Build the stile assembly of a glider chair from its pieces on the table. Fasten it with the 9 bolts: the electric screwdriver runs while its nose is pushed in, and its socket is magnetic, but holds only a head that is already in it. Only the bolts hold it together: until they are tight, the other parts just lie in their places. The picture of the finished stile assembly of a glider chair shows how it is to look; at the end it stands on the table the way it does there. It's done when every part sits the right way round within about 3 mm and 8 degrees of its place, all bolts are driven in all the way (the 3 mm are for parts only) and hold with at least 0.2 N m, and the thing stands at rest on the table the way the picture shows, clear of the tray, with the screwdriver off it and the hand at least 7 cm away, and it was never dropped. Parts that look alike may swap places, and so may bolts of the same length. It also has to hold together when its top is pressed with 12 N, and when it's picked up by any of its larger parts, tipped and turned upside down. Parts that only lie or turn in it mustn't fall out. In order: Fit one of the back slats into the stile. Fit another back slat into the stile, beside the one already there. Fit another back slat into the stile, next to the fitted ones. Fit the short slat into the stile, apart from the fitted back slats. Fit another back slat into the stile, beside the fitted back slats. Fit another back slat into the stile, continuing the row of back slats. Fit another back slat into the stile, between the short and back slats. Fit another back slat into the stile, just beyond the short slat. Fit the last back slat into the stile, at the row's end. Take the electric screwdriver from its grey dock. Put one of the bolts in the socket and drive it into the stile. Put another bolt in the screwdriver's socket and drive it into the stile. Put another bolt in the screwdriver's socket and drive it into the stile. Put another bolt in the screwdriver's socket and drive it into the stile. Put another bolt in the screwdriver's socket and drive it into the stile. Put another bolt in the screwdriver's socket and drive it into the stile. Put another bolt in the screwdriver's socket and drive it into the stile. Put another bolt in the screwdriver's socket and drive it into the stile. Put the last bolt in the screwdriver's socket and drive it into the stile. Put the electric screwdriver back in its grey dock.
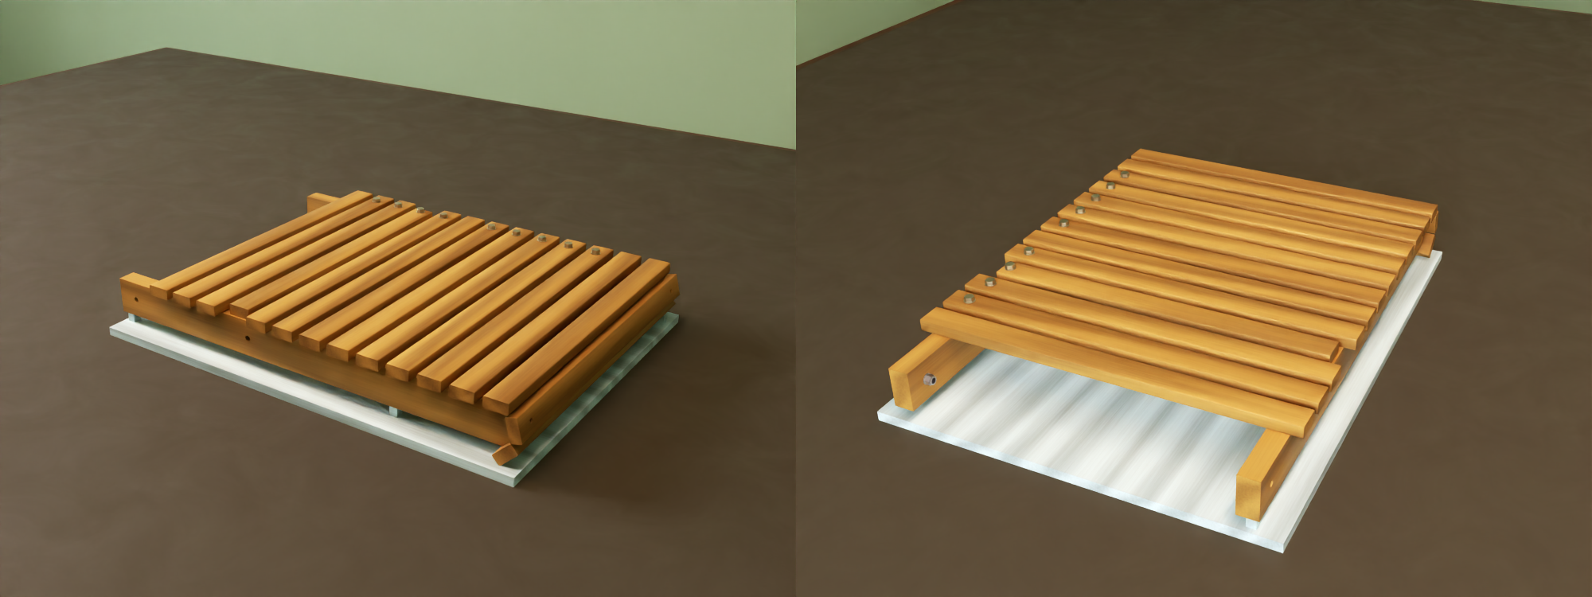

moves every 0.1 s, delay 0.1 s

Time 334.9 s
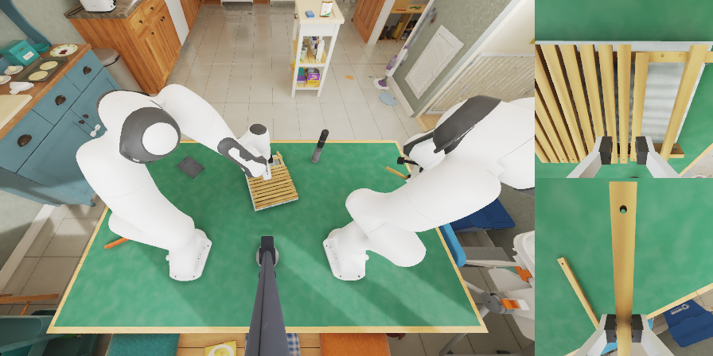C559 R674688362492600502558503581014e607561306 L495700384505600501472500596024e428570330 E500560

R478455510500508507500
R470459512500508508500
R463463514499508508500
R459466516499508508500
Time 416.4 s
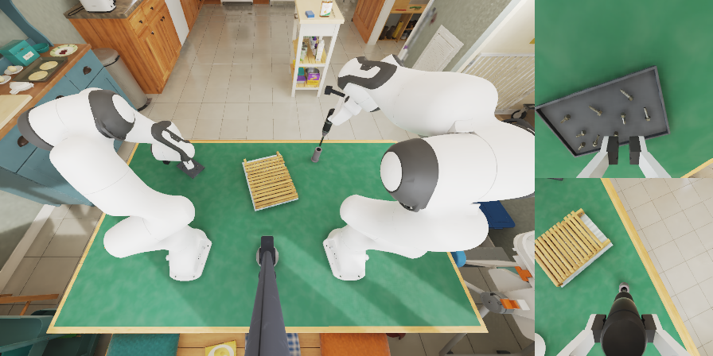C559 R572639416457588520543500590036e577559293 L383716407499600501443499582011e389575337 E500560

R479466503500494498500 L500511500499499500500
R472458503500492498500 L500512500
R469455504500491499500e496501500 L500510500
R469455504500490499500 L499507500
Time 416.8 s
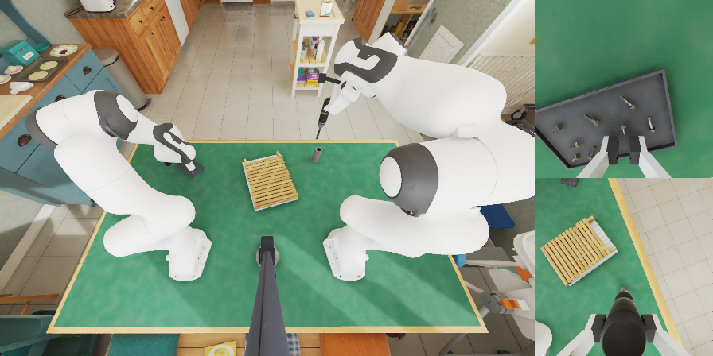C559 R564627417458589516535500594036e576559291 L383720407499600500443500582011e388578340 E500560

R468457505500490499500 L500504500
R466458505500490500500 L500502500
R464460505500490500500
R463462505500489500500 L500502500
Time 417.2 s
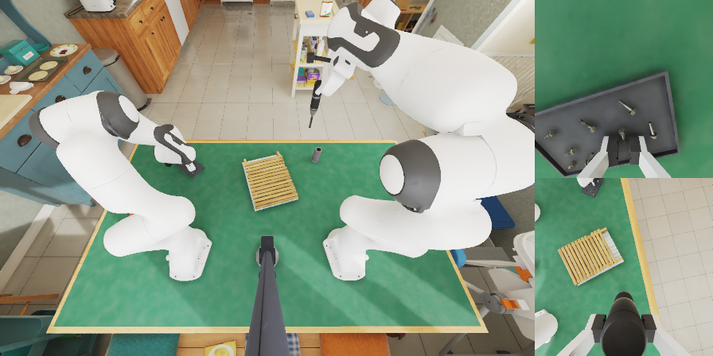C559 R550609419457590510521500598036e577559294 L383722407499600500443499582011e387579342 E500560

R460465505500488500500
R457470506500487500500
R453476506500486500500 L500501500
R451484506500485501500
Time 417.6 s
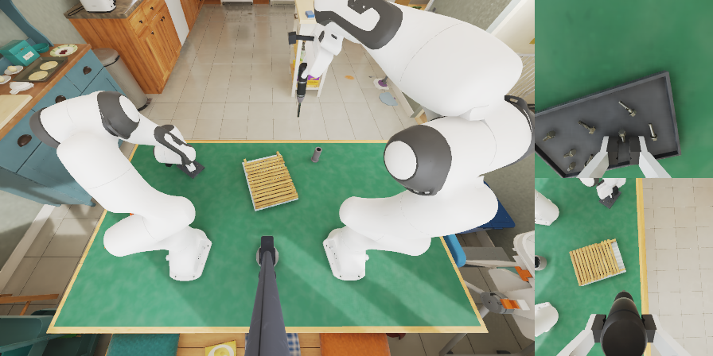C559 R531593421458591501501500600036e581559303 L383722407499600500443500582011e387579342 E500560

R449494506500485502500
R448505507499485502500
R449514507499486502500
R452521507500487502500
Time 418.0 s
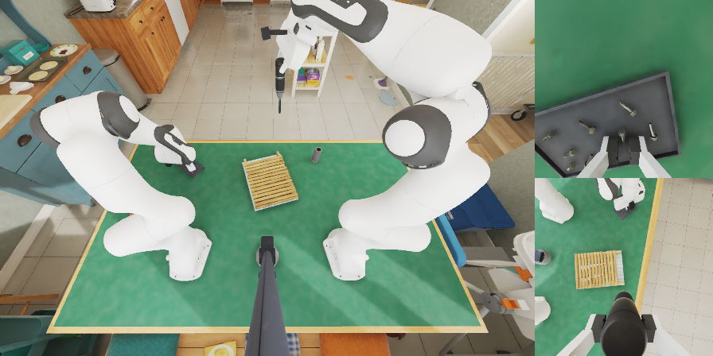C559 R509592424458590490479501598036e585564321 L383722407499600500443500582011e387579342 E500560

R455526506500487502500e495521538
R457531505499487502500
R460534505499488502500
R462533504500490502500
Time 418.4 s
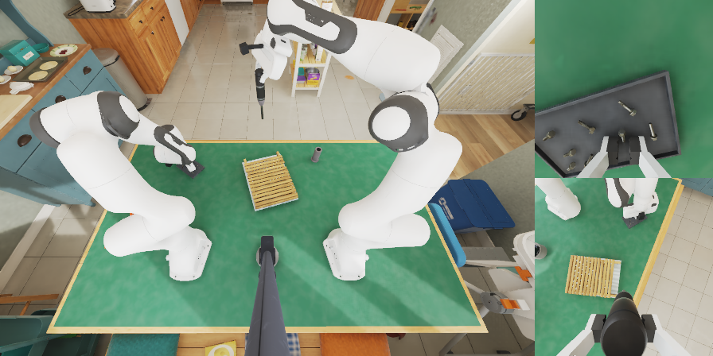C559 R490604426459589481460501592036e582573339 L383722407499600500443499582011e387579342 E500560

R470527504500492502500
R479519503500494502500
R490509501
hold
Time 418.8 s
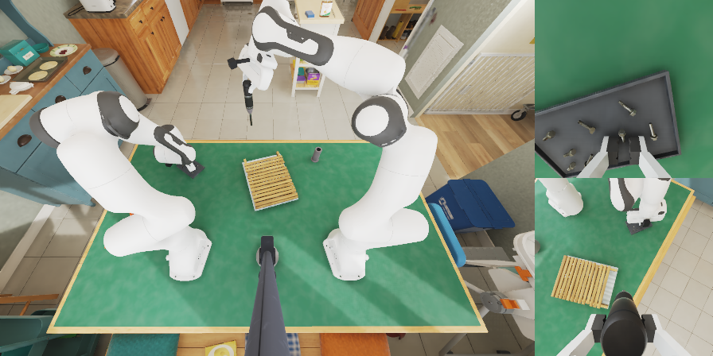C559 R478615428459588477450500587036e576582348 L383722407499600500443499582011e387579342 E500560

hold
R501498501
hold
hold
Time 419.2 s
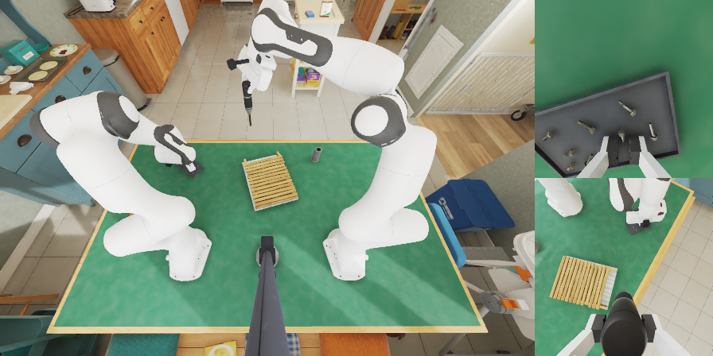C559 R478615428459588477450499587036e576582348 L383722407499600500443500582011e387579342 E500560

hold
hold
L500500499
hold
L500500500
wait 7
L500499500
hold
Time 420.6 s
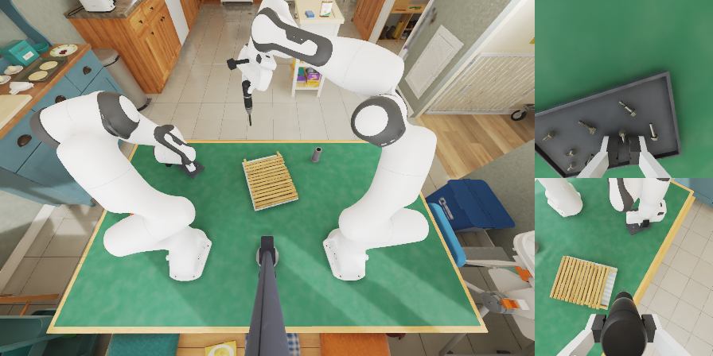C559 R478615428459588477450499587036e576582348 L383722407499600500443500582011e387579342 E500560

hold
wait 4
L500500500500500500489
hold
hold
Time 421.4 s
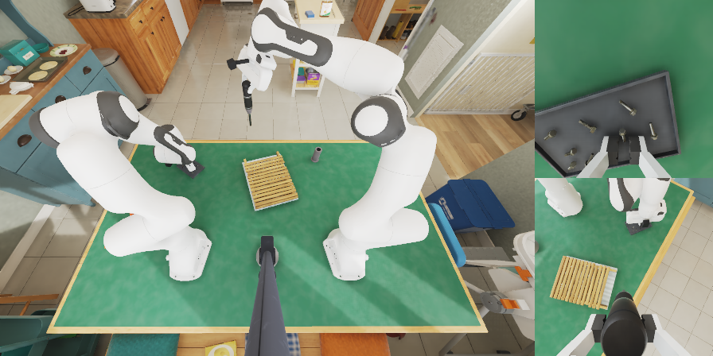C559 R478615428459588477450499587036e576582348 L383722407499600500443500582008e387579342 E500560

hold
hold
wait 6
L500498500
L500495500
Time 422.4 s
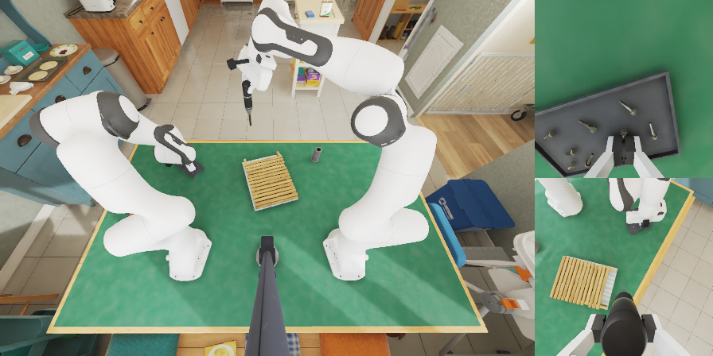C559 R478615428459588477450499587036e576582348 L383722407499600500443500582002e387579342 E500560

L500492500
L500491500
L500493500
hold
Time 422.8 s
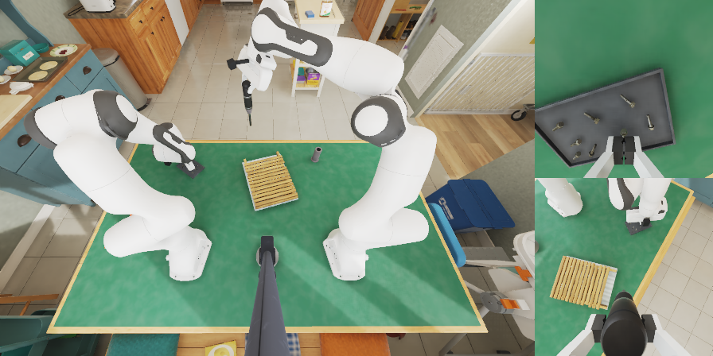C559 R478615428459588477450499587036e576582348 L383719407499600500443499582002e388577340 E500560

hold
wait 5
L502499500500498500500
L505497501500495499500
L509493503500491499500
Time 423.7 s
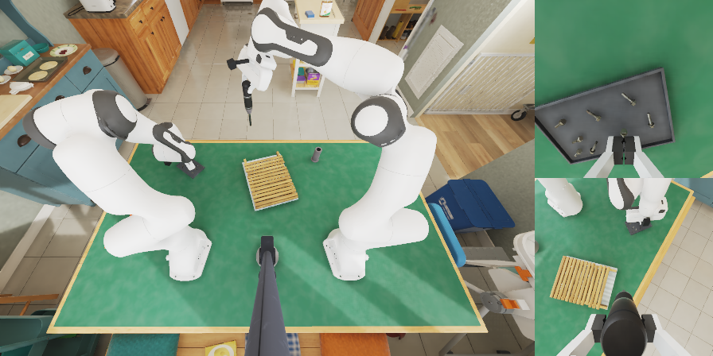C559 R478615428459588477450499587036e576582348 L384718407499600500441500581002e388577339 E500560

L514490504500486499500
L520486504500481498500
L524484504500477497500
L526482505500475496500
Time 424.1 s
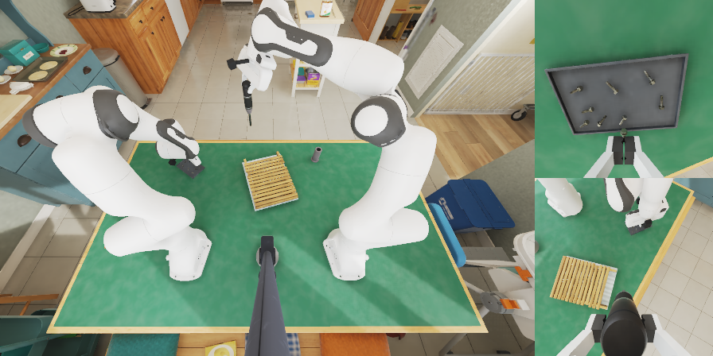C559 R478615428459588477450499587036e576582348 L390714408502600501423501564002e392575337 E500560

L528483506500475495500
L527483507500475494500
L526484506499475492500
L526484506499475491500
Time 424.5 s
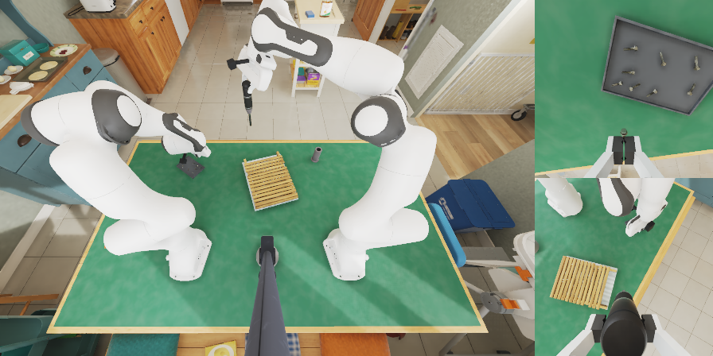C559 R478615428459588477450499587036e576582348 L402706411509600503405508530002e397571334 E500560

L526485506498475491500
L526486506497476491500
L525487505497477489500
L525487506497477488500
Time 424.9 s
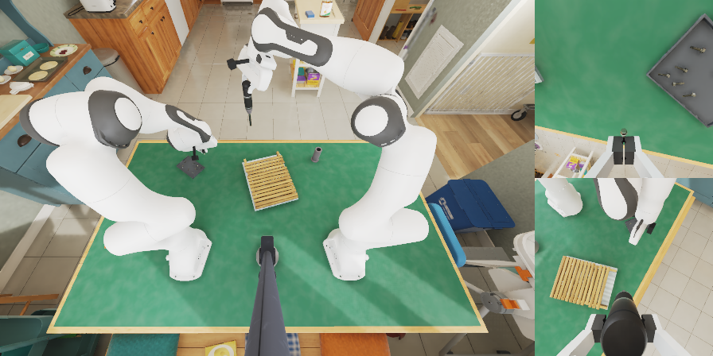C559 R478615428459588477450499587036e576582348 L412701413520598505402520497002e400568330 E500560

L525488506496477488500
L525489506495478487500
L525490505495479486500
L525490505494479485500
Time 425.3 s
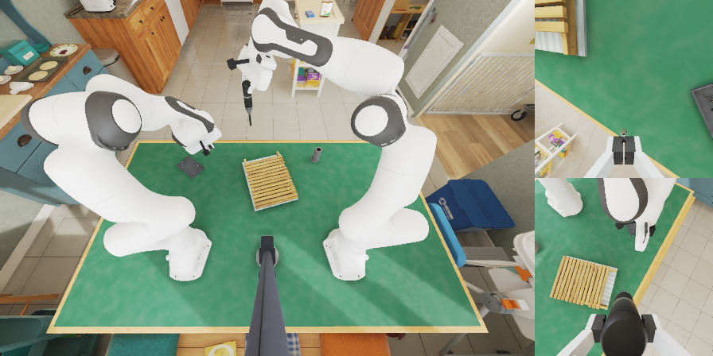C559 R478615428459588477450499587036e576582348 L424695415537592509417537459002e402567329 E500560

L525491505493480485500
L524492505492481484500e494502503
L524493505492482483500
L523493505491482482500
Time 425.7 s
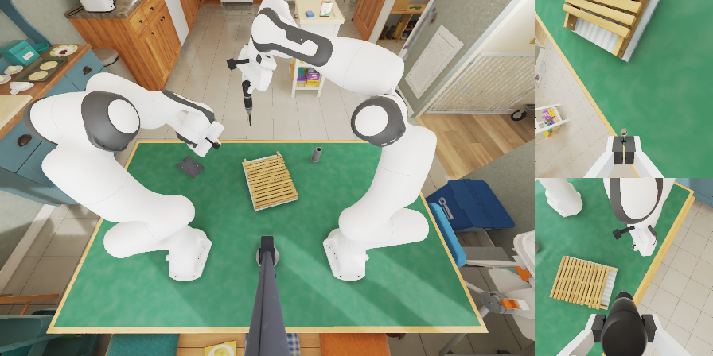C559 R478615428459588477450499587036e576582348 L435691417554583514443547433002e402568329 E500560

L523494505490483481500
L522494505490485481500
L522494504489486481500
L522495504489487480500
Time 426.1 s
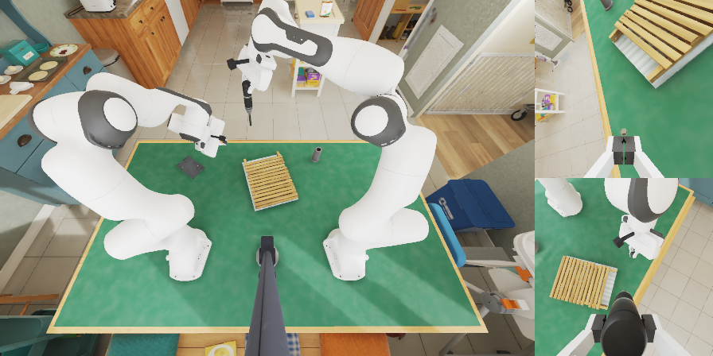C559 R478615428459588477450499587036e576582348 L443689419569571517472548417002e399569332 E500560

L522496504488488479500
L521496505488489479500
L521495505488490478500
L520496504487491478500
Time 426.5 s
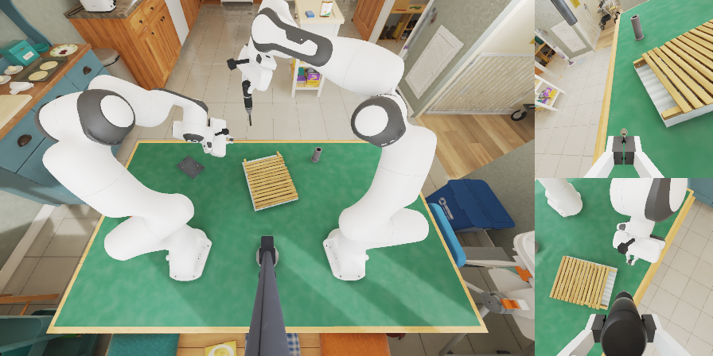C559 R478615428459588477450499587036e576582348 L453687421583551521502536407002e394573336 E500560

L519497505487493478500
L518497505488494479500e479520516
L516497503489495481500
L513497502491497484500
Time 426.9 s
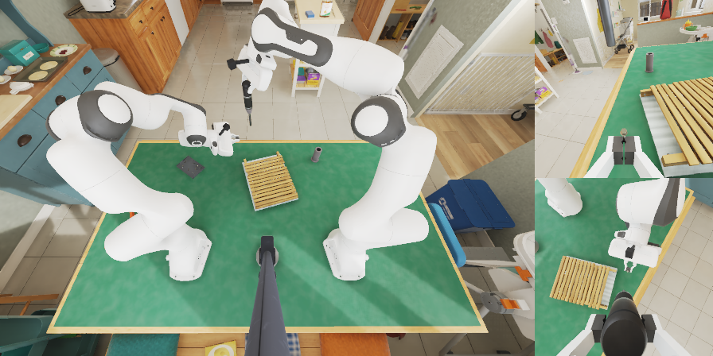C559 R478615428459588477450499587036e576582348 L461685424593528524521513403002e387580342 E500560

L509499501494499489500
L504500501497499494500
hold
hold
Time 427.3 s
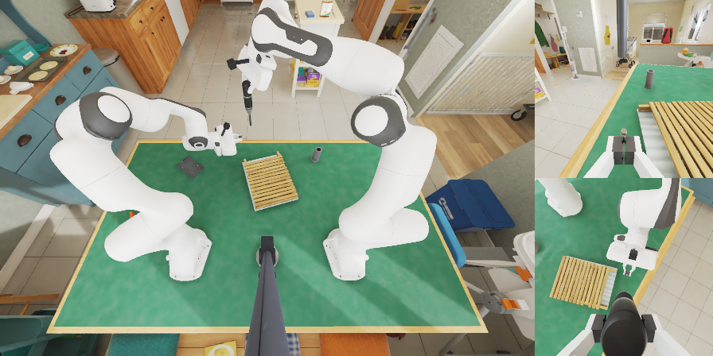C559 R478615428459588477450499587036e576582348 L466684424596513525526500403002e383585346 E500560

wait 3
Le509496500
Le520491500
L501500500e526489500
Le527490500
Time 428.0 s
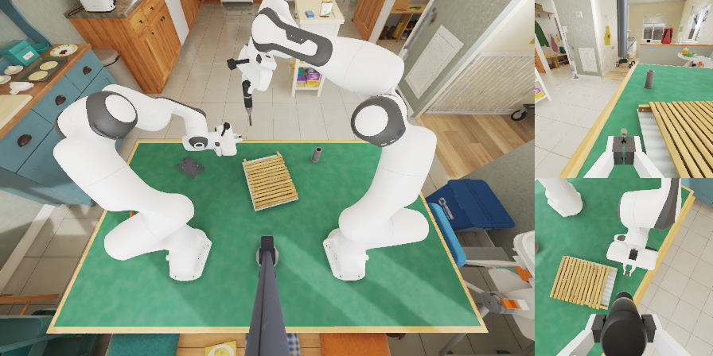C559 R478615428459588477450499587036e576582348 L466684424596513525525500403002e387583346 E500560

Le526492499
Le524493499
L500500500e523494499
Le518496499
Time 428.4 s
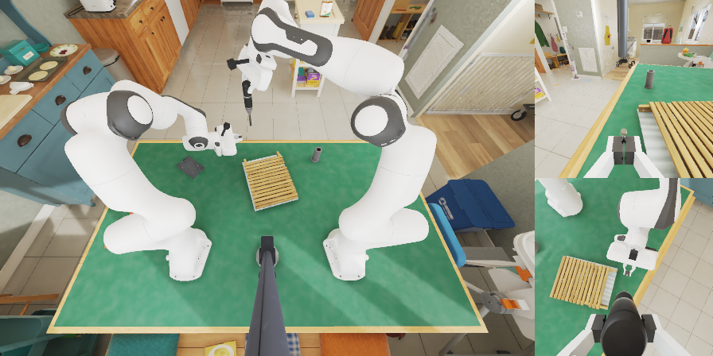C559 R478615428459588477450499587036e576582348 L466684424596514525525500403002e398580346 E500560

hold
hold
L500500500
hold
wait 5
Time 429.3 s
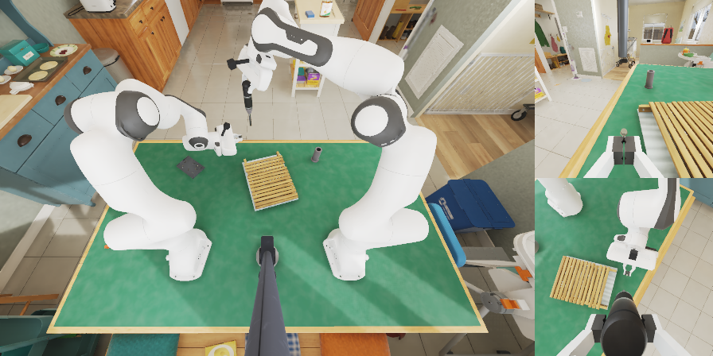C559 R478615428459588477450499587036e576582348 L466684424596514525526500403001e402579346 E500560

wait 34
R499499500
R497500499
R493502498
R488503496
R482505494
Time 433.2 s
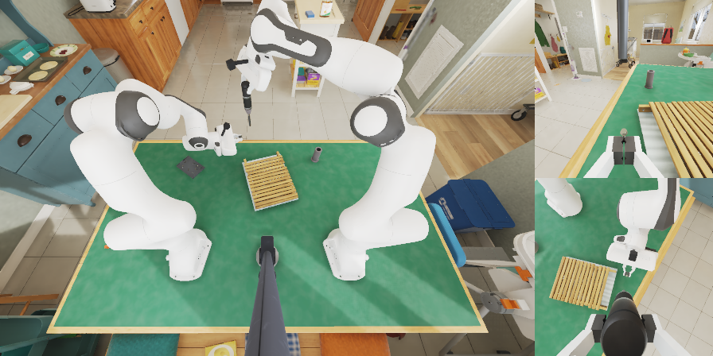C559 R477615428459588477450499587036e575583348 L466684424596514525526500403002e402579346 E500560

R478506493
R478508494
R481509495
R485511496
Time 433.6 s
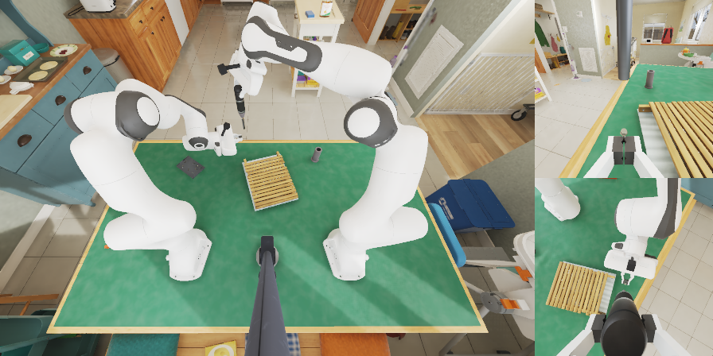C559 R468618425459588477450500587036e571585349 L466684424596514525526500403002e402579346 E500560

R491511498
R497511499
R500508500
R500504500
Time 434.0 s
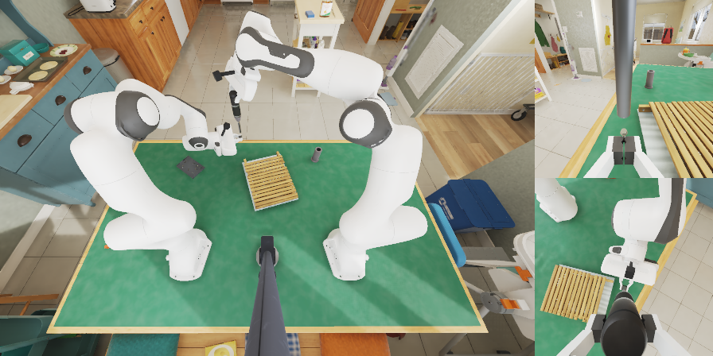C559 R464624424459588477450499587036e569587350 L466684424596514525526500403002e402579346 E500560

R500501500
hold
hold
hold
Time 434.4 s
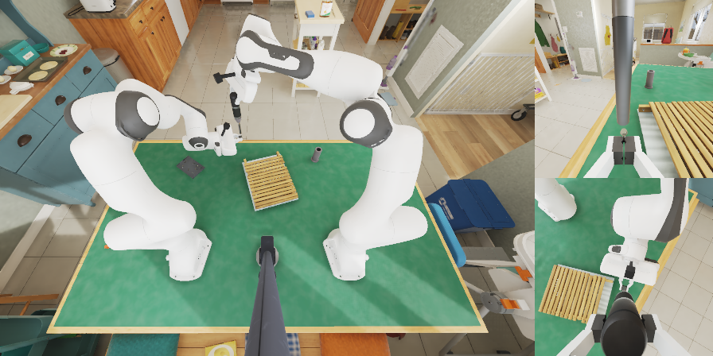C559 R464625424459588477450499587036e570587350 L466684424596514525526500403002e402579346 E500560

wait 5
R500499500
R500501500
R501503500
R501505500
R501505500
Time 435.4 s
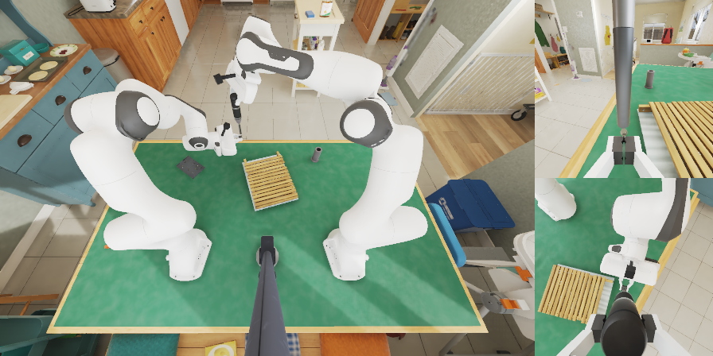C559 R464626424459588477450499587036e570587350 L466684424596514525526500403002e402579346 E500560

R501505500
R501505501 L500499500
R501504501
R501504500
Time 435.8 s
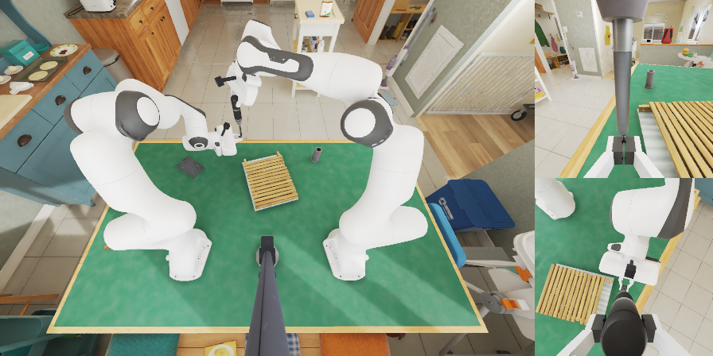C559 R464629424459588477450499587036e571587351 L466684424596514525526500403002e402579346 E500560

R501504500
R500505500
R500506500
R500506500
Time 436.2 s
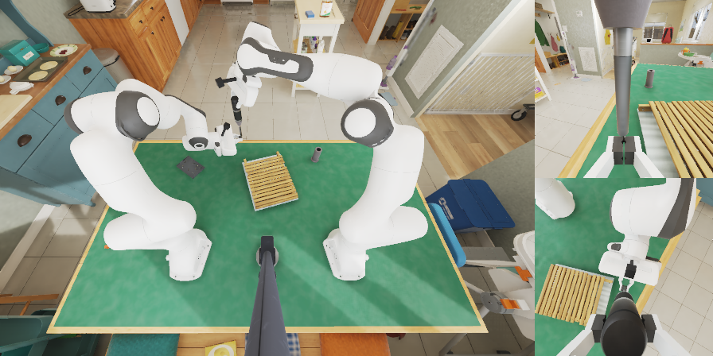C559 R464630424459588477450499587036e571586351 L465684424596514525526500403002e402579346 E500560

R500507500
R500507500
hold
hold
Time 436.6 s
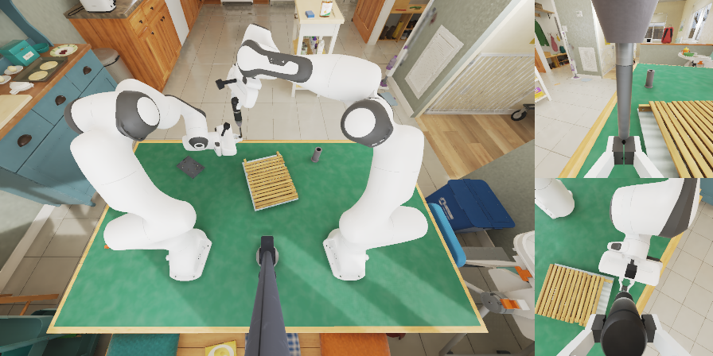C559 R464631424459588477450499587036e571587351 L466684424596514525525500403001e402579346 E500560

hold
R500503500
R500501500
R500501500
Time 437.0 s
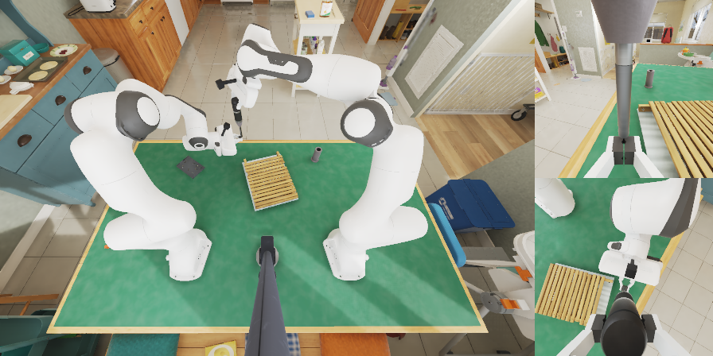C559 R465631424459588477450500587036e571587351 L466684424596514525525500403001e402579346 E500560

R500499500
R500498500
hold
hold
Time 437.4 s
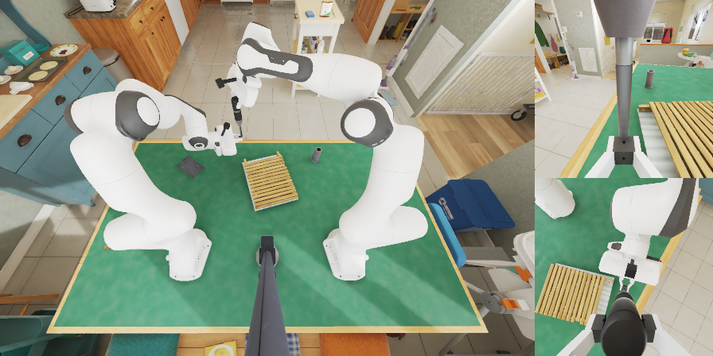C559 R465630424459588477450500587036e571587351 L466684424596514525525500403001e402579346 E500560

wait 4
L500500500500500500514
L500500500500500500510
hold
hold
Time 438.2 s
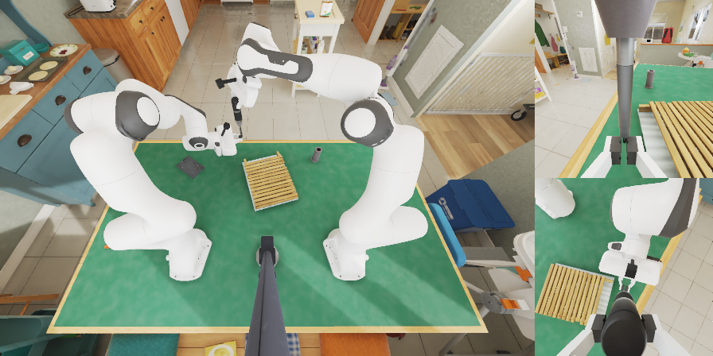C559 R465631424459588477450500587036e571586351 L466684425596514525526500403013e402579346 E500560

hold
R500493500
R500489500
R500486500
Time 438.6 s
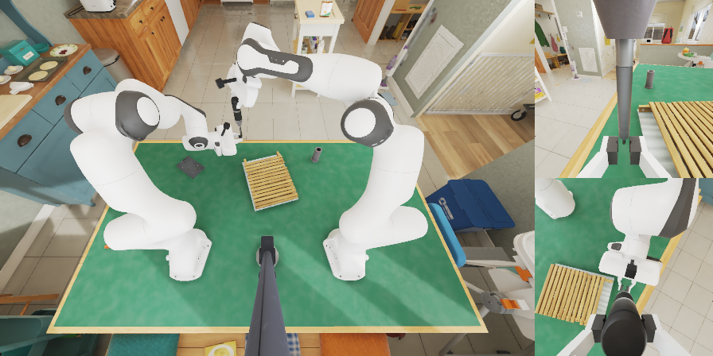C559 R465630424459588477450500587036e571586351 L466684424596514525526500403012e402579345 E500560

R500486500
R500486500
R500488500
R500492500
